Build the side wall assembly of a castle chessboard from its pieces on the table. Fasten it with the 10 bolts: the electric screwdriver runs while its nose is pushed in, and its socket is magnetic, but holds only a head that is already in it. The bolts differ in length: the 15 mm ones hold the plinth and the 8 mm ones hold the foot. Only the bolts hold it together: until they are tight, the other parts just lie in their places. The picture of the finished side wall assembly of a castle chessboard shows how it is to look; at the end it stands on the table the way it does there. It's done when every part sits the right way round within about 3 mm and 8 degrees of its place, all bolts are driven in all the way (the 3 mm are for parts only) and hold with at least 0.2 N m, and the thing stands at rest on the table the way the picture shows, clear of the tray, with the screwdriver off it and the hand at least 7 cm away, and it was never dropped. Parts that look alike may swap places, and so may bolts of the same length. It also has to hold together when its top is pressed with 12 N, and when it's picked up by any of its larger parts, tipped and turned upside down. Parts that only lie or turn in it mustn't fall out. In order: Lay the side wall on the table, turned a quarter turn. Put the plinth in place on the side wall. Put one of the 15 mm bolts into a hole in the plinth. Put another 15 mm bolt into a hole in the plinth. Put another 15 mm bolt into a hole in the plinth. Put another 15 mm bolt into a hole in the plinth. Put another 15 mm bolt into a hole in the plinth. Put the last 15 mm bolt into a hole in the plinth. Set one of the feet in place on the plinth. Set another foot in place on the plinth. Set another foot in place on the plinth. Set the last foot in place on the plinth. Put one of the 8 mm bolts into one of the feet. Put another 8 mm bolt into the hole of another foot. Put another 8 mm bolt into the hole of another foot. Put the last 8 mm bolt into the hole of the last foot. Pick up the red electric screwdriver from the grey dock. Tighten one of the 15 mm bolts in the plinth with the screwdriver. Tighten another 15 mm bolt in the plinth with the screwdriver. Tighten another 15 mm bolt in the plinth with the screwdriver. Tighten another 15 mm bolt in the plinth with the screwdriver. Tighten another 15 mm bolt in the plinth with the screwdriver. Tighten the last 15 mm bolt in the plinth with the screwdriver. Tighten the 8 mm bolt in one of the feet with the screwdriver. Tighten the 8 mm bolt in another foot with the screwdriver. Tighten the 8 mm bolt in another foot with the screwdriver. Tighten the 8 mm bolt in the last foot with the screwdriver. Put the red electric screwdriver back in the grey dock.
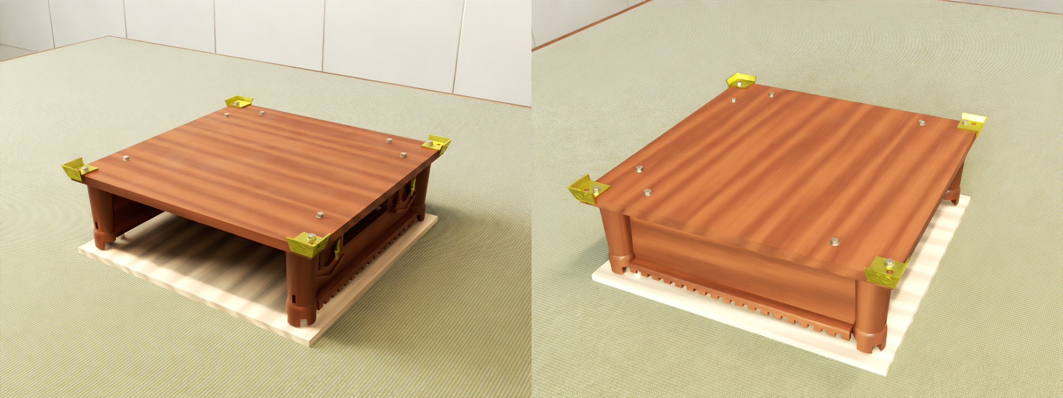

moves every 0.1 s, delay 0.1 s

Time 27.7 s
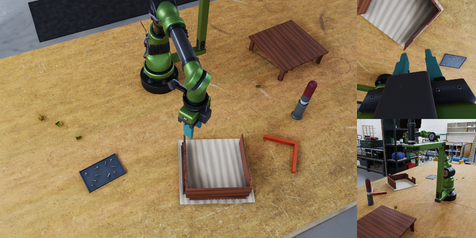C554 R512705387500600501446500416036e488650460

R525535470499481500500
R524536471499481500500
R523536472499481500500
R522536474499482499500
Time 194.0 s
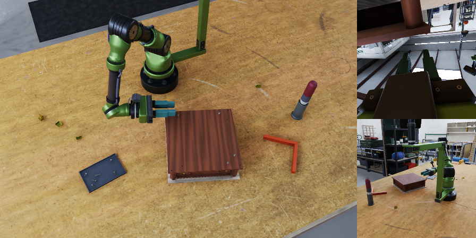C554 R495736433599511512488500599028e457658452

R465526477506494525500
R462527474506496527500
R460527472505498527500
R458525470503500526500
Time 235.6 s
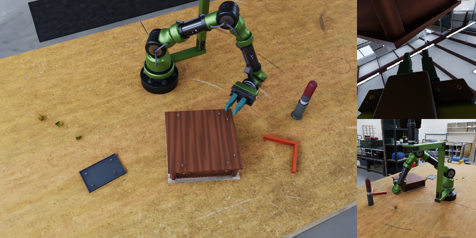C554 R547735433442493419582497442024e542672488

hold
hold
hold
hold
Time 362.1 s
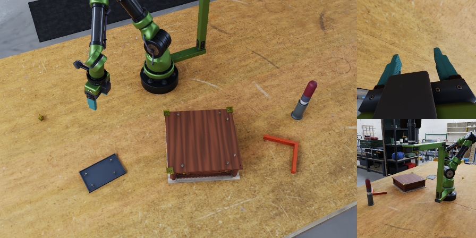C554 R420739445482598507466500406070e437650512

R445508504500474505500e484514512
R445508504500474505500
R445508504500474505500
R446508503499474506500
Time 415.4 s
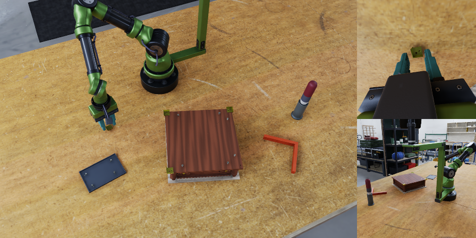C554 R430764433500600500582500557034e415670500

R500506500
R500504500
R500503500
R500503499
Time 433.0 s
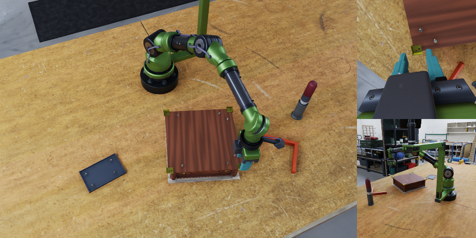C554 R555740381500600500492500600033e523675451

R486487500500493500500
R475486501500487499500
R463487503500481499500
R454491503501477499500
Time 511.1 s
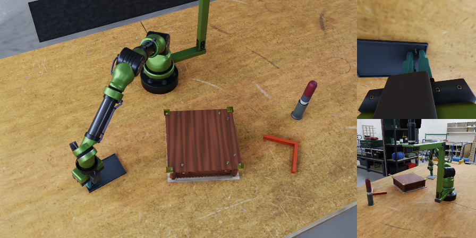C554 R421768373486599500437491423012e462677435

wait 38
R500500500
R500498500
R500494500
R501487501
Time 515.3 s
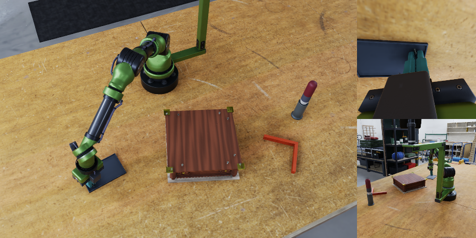C554 R421768373486599500437491423006e462677435

R507481504500497500500
R516477509500493500500
R526476514500489500500
R534477518501485500500
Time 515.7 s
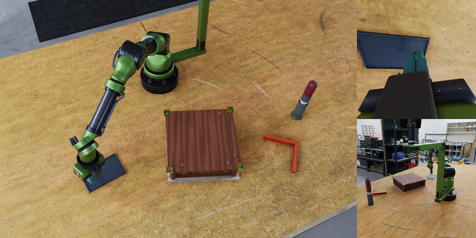C554 R424761375486599499440491420006e464671439

R539479522501482501500
R542482524501481501500
R544484524501481501500
R544485525502481502500
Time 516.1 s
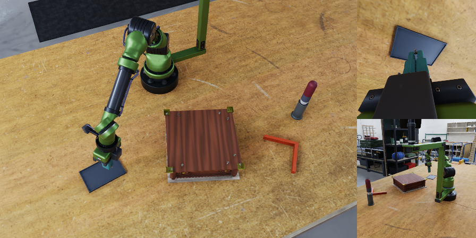C554 R440751384486599496462491408006e472656450

R544486525502480503500
R544487524501480504500
R544489523501480504500
R545490524501480505500
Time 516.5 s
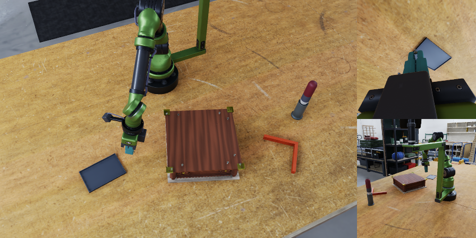C554 R459745395483598492492491401006e479647464

R545491524500481506500
R545492523499481507500
R544494522499480508500
R543494522498480509500
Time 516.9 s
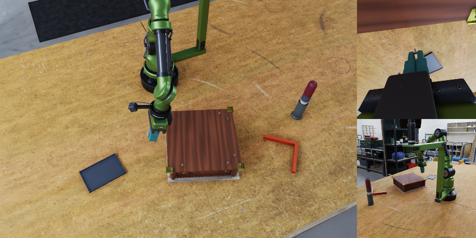C554 R479741406477596486522491403006e483642478

R543494523497480510500
R544493523496480510500
R544493522494480511500
R544494521492480512500
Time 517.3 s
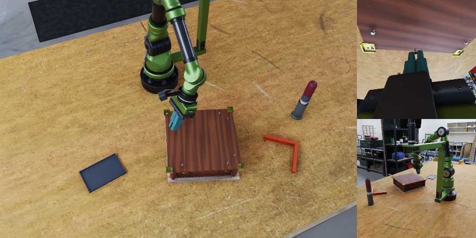C554 R498738416469591473552492415006e486640487

R544494521491480512500
R545493520489480512500
R546494520487480512500
R547495520485480512500
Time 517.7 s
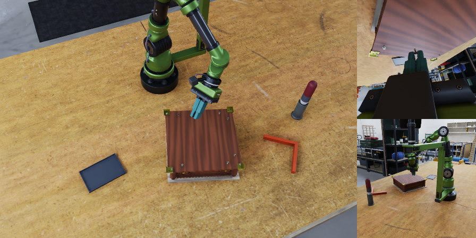C554 R517735425465579450576493436006e489639490

R547496520483480512500
R547498520481480511500
R547502520480480510500
R545505519479481508500
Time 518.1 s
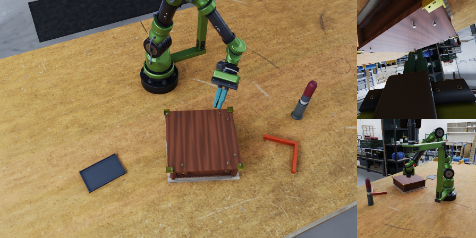C554 R537733435473557423593495463006e502643488

R538508517481484506500
R528511513485488505500
R518511508490492503500
R509508504495496501500
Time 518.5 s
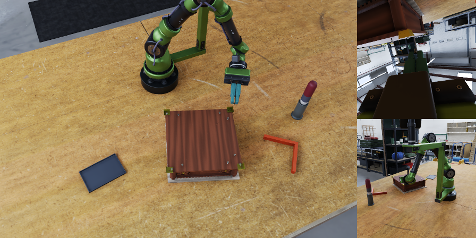C554 R554737442489531406599498487006e521652490

R503504501
hold
hold
hold
hold
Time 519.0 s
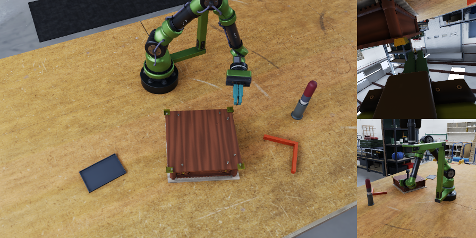C554 R556739443492527404600498491006e525655491

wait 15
R498500500
R495501499
R491502498
R487503497
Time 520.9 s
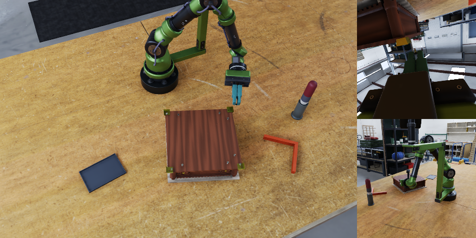C554 R555739443492527404600498491006e525654491

R486503496
R488503496
R492504497
R495504497
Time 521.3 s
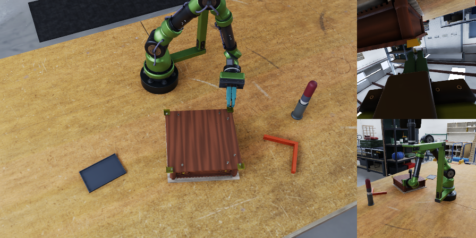C554 R549741442492527404600498491006e524654490

R497504498
R499503499
R500503500
R500504500
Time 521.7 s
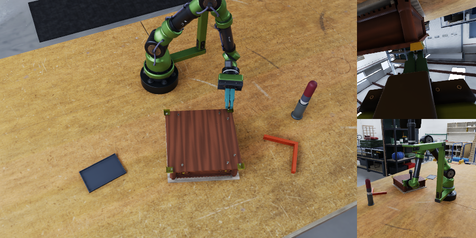C554 R548742441492527404600498491006e525654489

R500504500
R500503500
hold
R500503500
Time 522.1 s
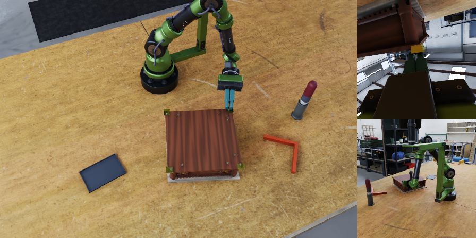C554 R548743441492526404600498491006e526655489

hold
hold
hold
hold
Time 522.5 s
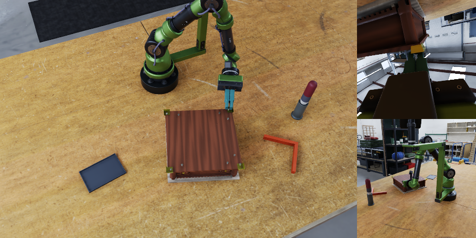C554 R548743441492526404600498491006e526656489

hold
hold
R501502500
hold
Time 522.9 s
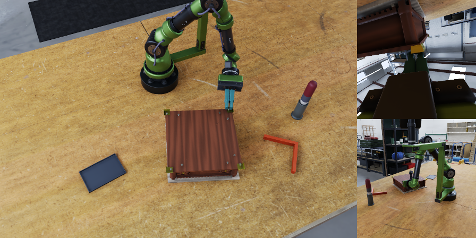C554 R548743441492526404600498491006e526656489

R502501500
hold
hold
hold
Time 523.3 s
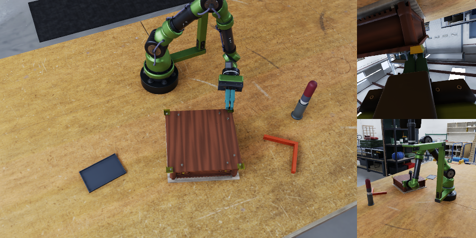C554 R549743441492527404600498491006e526656489

hold
hold
hold
R500501500
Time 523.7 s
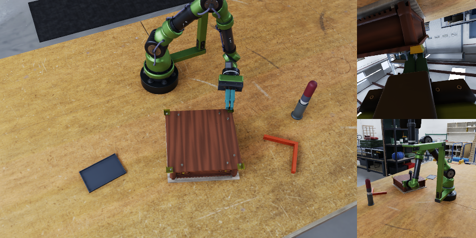C554 R549743441492527404600498491006e526656489

hold
hold
hold
hold
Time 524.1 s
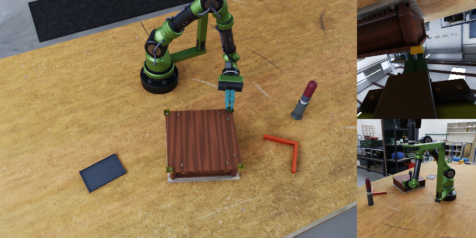C554 R549744441492527404600498491006e526656489

hold
hold
R500500500500500500515
R500500500500500500504
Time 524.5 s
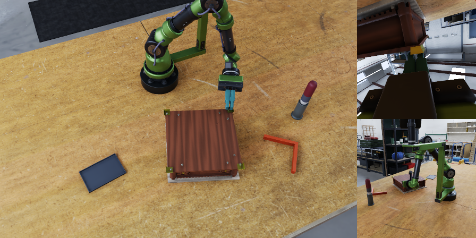C554 R549744441492527404600498491006e526656489

hold
hold
R502500500
R500499500
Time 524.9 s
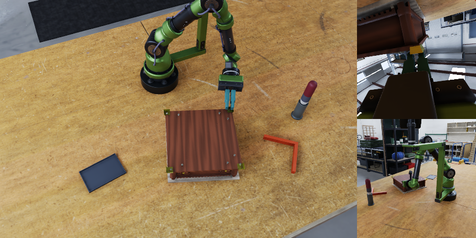C554 R549744441492527404600498491010e526656489

R500495501500500500514
R499491501
R499489502
R499488504
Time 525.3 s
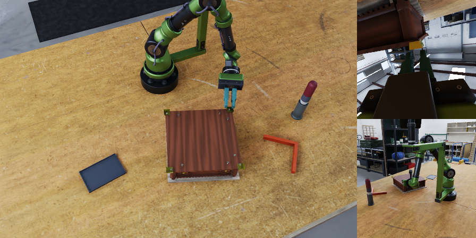C554 R548741441492527404600498491023e525654490

R500490505
R500494503
R500497501
hold
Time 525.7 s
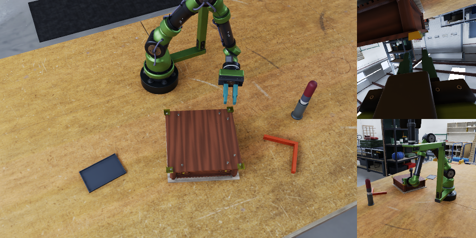C554 R548737443492527404600498491024e521652491

hold
hold
hold
hold
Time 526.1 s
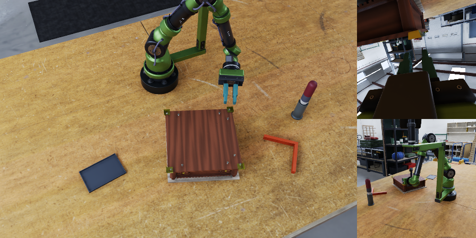C554 R548737443492527404600498491024e521651491

hold
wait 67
R500499500500500500540
R501498500501500500540
R502496501504501499540
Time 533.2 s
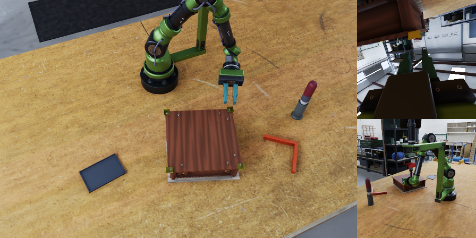C554 R548737443492527404600498491024e521651491

R506494501509503498540
R510492502515505497527
R515491504522508496500
R520491505526510494500
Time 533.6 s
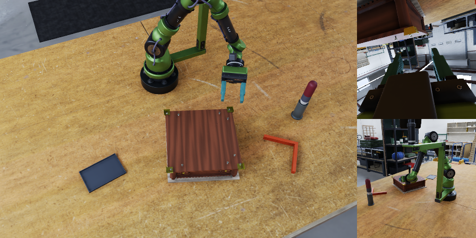C554 R551735443488539409599497486064e514648491

R524491506528511492500
R526491507529511490500
R529491508529512488500
R531491508528513487500
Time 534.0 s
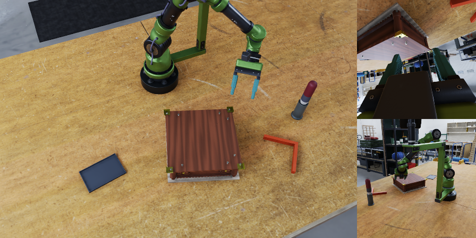C554 R561730446482574435595496469066e507645488

R534490508527515487500
R537488508525516486500
R542486508523517484500
R546484508520519484500
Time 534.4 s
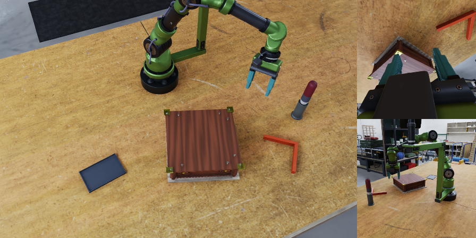C554 R575726450489596473585495447066e509647480

R549484507517521485500
R551485506514522486500
R552485505510522488500
R551486504506522490500
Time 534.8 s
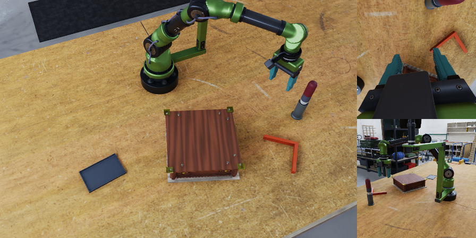C554 R596719453507600501564496423066e517655473

R548489503503522493500
R543493502502520495500
R535499502501516497500
R524503500500511499500
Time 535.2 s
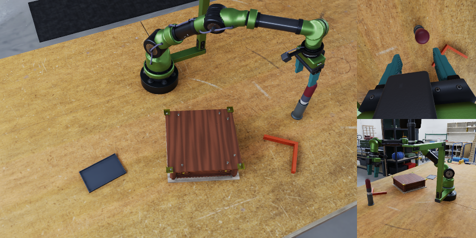C554 R617713454519598504536496407066e532666473

R514505500499506500500
R507504500499503500500
R502502500
R501500500500500499500
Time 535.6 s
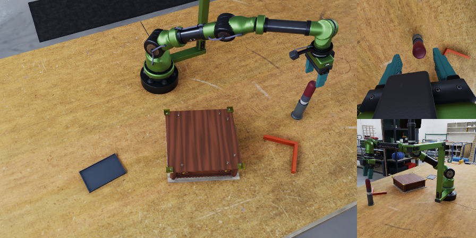C554 R624715455520598501525496403066e540675475

hold
hold
hold
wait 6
R499501500500500500488
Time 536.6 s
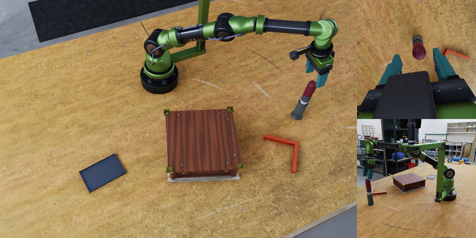C554 R624715455520598501525496403066e539675475

R499504500500500501500
R500507499
R501514498501500502500
R501520497501500502500
